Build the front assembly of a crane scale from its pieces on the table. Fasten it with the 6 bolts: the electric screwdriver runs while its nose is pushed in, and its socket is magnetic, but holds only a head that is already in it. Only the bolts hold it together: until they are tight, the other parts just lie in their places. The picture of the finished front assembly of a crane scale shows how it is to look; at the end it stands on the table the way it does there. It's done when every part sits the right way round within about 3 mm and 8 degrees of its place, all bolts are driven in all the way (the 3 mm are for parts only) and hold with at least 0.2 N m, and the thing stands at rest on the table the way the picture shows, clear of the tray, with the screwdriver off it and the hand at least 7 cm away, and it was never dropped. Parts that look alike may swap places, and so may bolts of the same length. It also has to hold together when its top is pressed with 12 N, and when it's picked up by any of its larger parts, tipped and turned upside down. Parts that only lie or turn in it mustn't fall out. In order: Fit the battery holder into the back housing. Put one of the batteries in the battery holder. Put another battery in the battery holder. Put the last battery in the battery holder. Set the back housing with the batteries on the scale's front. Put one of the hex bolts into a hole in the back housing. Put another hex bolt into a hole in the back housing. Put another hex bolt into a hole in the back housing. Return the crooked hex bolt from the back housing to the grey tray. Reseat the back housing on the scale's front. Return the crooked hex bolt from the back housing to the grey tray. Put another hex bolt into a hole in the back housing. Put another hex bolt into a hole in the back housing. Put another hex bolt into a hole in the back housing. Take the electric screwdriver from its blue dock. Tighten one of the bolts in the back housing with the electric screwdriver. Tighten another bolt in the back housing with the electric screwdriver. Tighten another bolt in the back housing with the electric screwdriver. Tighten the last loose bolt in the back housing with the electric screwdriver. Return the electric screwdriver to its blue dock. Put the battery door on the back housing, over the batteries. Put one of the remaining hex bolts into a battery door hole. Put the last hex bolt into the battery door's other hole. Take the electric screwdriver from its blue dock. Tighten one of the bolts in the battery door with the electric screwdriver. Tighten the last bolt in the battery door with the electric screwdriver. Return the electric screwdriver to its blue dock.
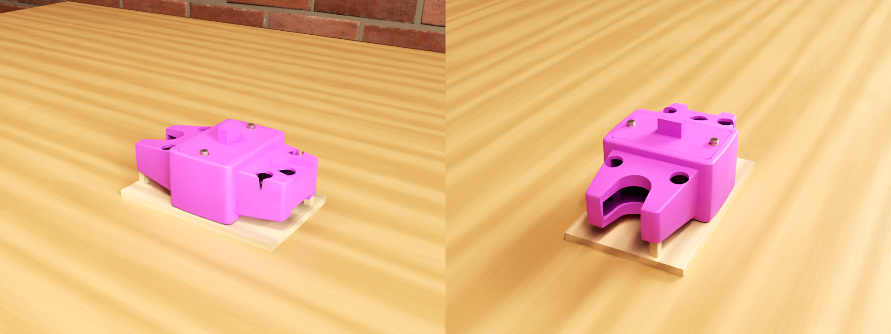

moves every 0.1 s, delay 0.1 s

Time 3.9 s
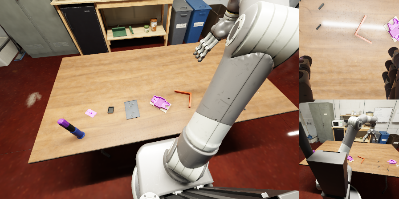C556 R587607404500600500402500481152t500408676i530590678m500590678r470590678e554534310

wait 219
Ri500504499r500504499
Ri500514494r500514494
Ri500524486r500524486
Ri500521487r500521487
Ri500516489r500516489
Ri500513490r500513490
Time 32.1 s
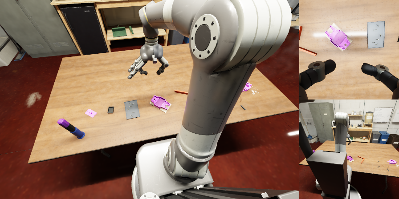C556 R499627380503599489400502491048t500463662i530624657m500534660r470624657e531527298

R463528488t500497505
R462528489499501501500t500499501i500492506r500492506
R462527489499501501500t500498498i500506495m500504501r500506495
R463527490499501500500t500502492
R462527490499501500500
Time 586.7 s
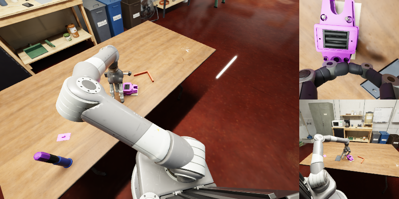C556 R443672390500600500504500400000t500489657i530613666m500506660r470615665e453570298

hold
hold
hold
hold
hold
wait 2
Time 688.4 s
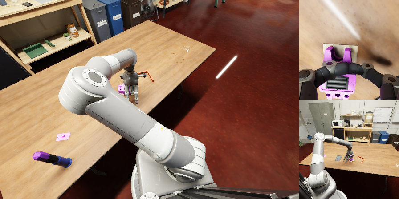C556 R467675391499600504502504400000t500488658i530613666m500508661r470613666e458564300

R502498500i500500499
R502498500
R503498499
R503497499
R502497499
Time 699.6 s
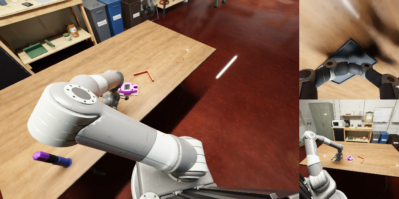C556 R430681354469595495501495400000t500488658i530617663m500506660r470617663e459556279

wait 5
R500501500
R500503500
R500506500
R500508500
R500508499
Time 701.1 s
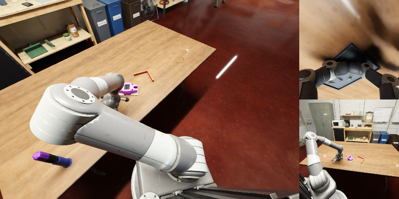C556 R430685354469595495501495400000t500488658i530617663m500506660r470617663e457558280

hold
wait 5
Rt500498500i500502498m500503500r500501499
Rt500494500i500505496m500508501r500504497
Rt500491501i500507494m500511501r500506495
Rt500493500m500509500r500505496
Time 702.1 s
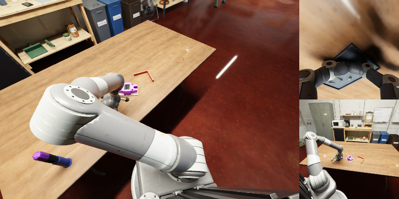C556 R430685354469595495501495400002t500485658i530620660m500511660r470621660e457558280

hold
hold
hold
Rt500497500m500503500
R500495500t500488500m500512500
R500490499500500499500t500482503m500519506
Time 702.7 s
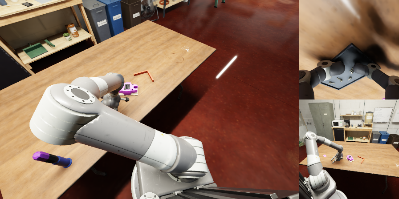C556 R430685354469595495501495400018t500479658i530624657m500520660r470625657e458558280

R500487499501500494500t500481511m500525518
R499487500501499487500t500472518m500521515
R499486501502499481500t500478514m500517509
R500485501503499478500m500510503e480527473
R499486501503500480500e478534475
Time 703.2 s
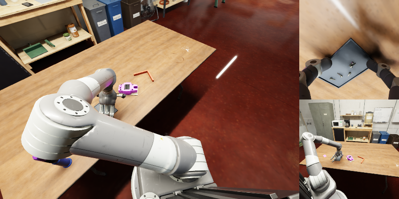C556 R431678354490599497501497400083t500446675i530625657m500552677r470625657e453563269

R499490501502500484500e480533482
R500493501501500489500e485525489
R500495500501500493500
R500498500500500496500e495509497
hold
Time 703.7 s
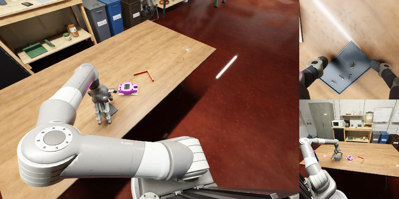C556 R432673354513599501501500400089t500443676i530625657m500555678r470625657e447574263

hold
hold
hold
hold
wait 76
Re505490505
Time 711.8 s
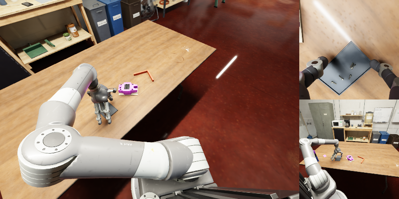C556 R432673354513599500501500400089t500443676i530625657m500555678r470625657e446574263

Re510482509
Re511481510
Re510485508
hold
hold
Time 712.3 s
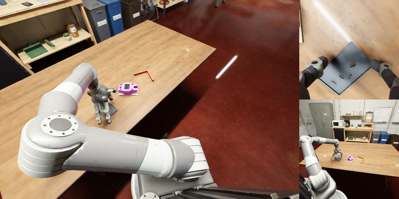C556 R432672354513599500501500400089t500443676i530625657m500555678r470625657e451566268

hold
hold
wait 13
R500497500
R499488501e499500496
R496482502500496500500t500506500m500494500e498503493
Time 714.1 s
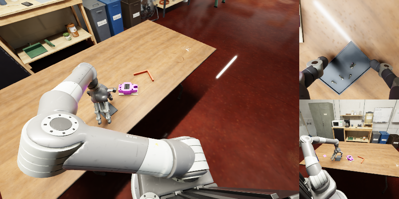C556 R431670354513599500501500400089t500443676i530625657m500555678r470625657e451566267

R493485503500486501500t500512494m500488495e497504493
R492492504500478502500t500512493m500488493
R491497504499475502500t500511489m500488486
R491500505499474502500t500513486m500488486
R490500505499473503500t500511489m500489490
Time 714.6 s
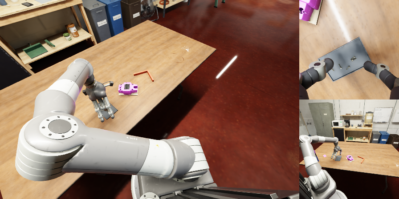C556 R427666356509599504540500408053t500460665i530625657m500536664r470625657e453564267

R490500504499473503500m500489496
R491500504499473503500t500504497m500494499
R491500504498473502500m500495500
R491500504498473502500t500503501m500496500
R492500505498473502500t500505502m500496500
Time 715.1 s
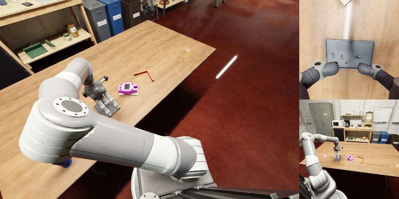C556 R422667358503600503581499442033t500469657i530625657m500525660r470625657e457558274

R491500505498473502500t500504501i500499501m500499499
R491503504498474502500t500504499i500495504m500497498r500495504
R492513503498477501500t500503499i500493506r500493506
R492521502498481501500i500493506r500493506
R495526502499489500500t500502500i500493505m500498500r500492506
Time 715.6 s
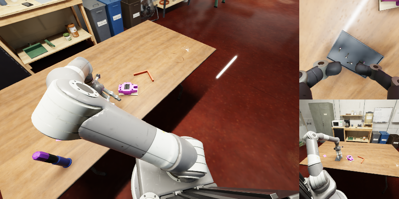C556 R418670360500600500598500482024t500474657i530619661m500521658r470620661e459556282

R498524502i500492506r500493505
R499517501500500501500t500501501i500501500m500502502r500500499
R499510500i500510492r500511491
Ri500511491
R500501499i500505496
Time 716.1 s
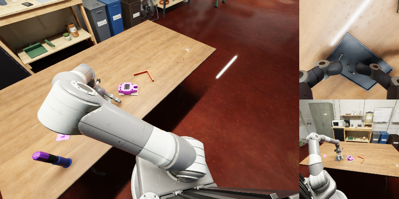C556 R417680361500600499599500489023t500475658i530620662m500522660r470620661e456561286

Ri500505496
hold
hold
hold
Ri500502498
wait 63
R500500500501499500500t500505500i500502498m500495500
R500501498506499498500
R500503495511498497500t500505500m500495500
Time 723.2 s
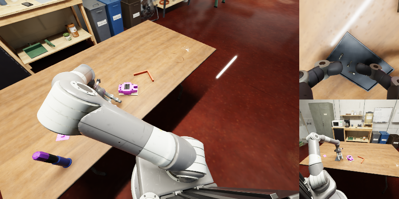C556 R417680361500600501599500489019t500478658i530622659m500520660r470624657e456561283

R500506492515497497500t500501499i500502498m500498499r500499501
R500506492516497496500t500501499i500499501m500496498r500493506
R500505493514498497500t500501499i500496503
R500505495511498498500i500495504r500492506
R500505498506499499500t500500501i500499500m500502501r500499501
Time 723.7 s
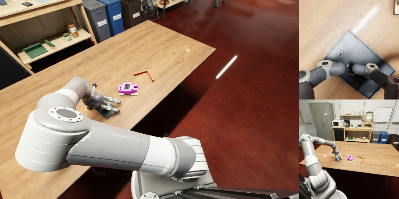C556 R417683358505596526600497494011t500481657i530619662m500515659r470618662e453564266

R500505499502500499500t500500501i500507494r500507494
hold
hold
hold
Rr500501499
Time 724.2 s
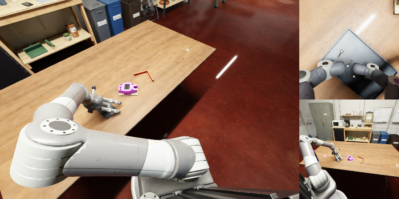C556 R417685358506595530600496494013t500481658i530624658m500517660r470624658e452565264

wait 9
R500501500
R500503500
R500503500
hold
R501501500
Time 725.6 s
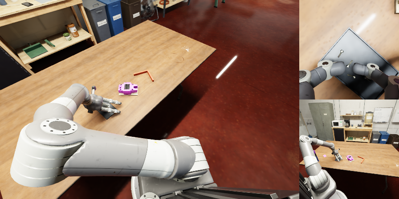C556 R417686358505595530600496494012t500481658i530624657m500517660r470625657e452566264

hold
hold
Rt500501500
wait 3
Rt500503500m500497500
Rt500504500m500496500
R500500500t500504500m500496500
Rt500504500m500496500
Rm500496501
Rt500503500m500496500
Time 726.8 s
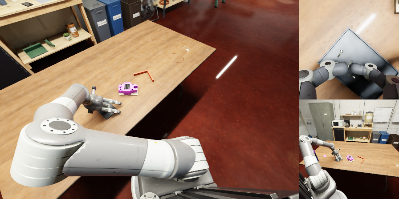C556 R417686358506595530600496494002t500486657i530624657m500512660r470625657e452566264

Rt500504500m500495500
Rt500499500m500499499
Rt500501499i500497503m500496498r500495504
Rt500501498i500493506r500493506
Rt500502498i500493506r500493506
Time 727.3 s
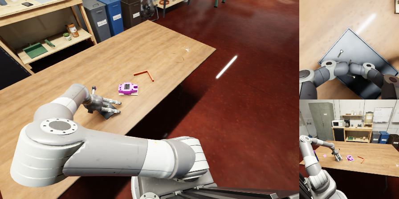C556 R417686358506595530600496494000t500487658i530624658m500510660r470623658e452566264

Ri500494505r500493506
Ri500495504r500492506
hold
Rr500492506
Rr500492505
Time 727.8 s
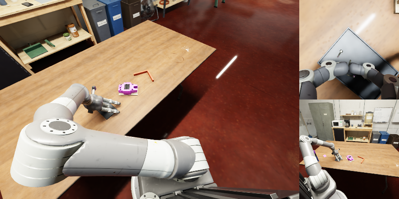C556 R417686358506595529600495494000t500487658i530614666m500509660r470616664e451566264

Rr500492505
hold
R499500500r500492505
R499499500
R499498500
R500497500
R500497500r500494504
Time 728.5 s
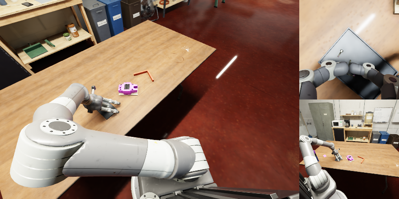C556 R417685357506595529600495494000t500487658i530614666m500509660r470611667e452565264

R500497500
R500497501r500495503
R500497501
R500497501
R499497500r500497502
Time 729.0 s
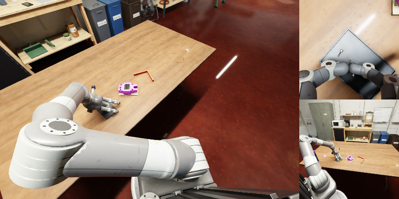C556 R417683358506595530600496494000t500487658i530614666m500509660r470608669e452564264

Rt500503499
hold
hold
hold
hold
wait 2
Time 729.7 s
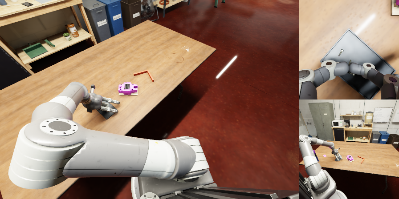C556 R417683357506595530600496494000t500487658i530614666m500510660r470607670e453564264

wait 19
Rt500503498
hold
hold
hold
hold
hold
hold
hold
hold
hold
hold
hold
hold
hold
Rm500497499
hold
hold
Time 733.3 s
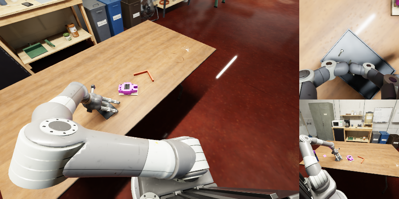C556 R417683357506595530600496494000t500487658i530614666m500510660r470607670e453564264

hold
hold
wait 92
Rt500502498m500498499r500499501
R500504500501500501500r500501500
R501507500t500502499i500501499r500502499
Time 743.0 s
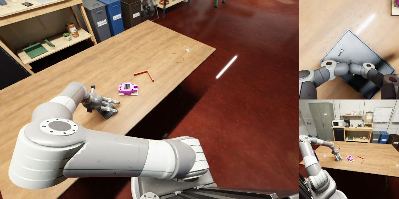C556 R417683358505595530600496494000t500487658i530614666m500510660r470609669e452564263

R501506500t500501499i500502498r500502498
R501504501r500502498
Ri500500499r500503498
Rr500504498
R501502500i500501500r500504498
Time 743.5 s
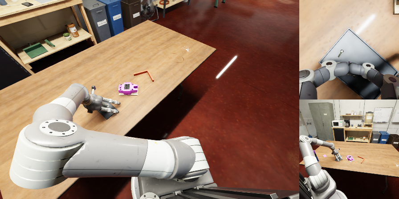C556 R417685358506595530600496494000t500488657i530614665m500509660r470614666e452566264

Ri500502499r500502498
Rr500501499
Rt500500501i500503498
Rr500502499
hold
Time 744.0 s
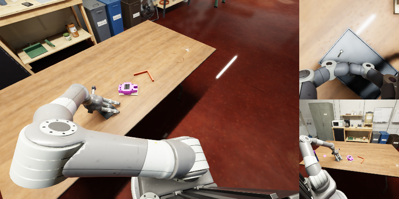C556 R417686358506595530600496494000t500487658i530616664m500509660r470617664e452565264

Ri500505496r500501499
Rt500497500i500505496m500503500r500502499
Rt500494500i500505496m500507500r500503498
Rt500492500i500505496m500509500r500505496
Rr500505495
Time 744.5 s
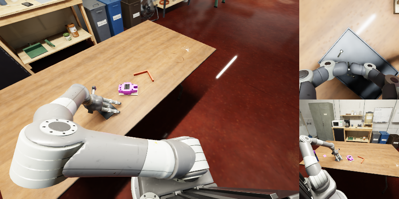C556 R417686358505595530600496494009t500483658i530623659m500515660r470621660e452565264

hold
Ri500502498r500504496
hold
R500498500r500505496
R500494501r500505496
R500489501498500501500t500494500m500506500r500503497
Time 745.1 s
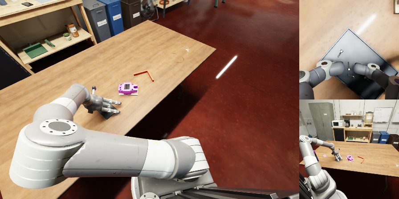C556 R417685358505595530600497494016t500479658i530623659m500518660r470623659e452565264

R500484501495500502500t500485501m500515500
R500481502492500502500t500482506m500522510r500502498
R499480502490500502500t500478516m500525518
R499482502491500503500t500475516m500519513
R500487502494500502500m500514507
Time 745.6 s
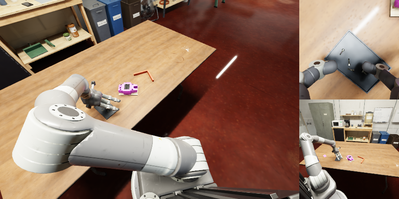C556 R416676358502598518600499494065t500457669i530623659m500545674r470623659e458557272

R500493501496500501500
hold
hold
Rt500501499
hold
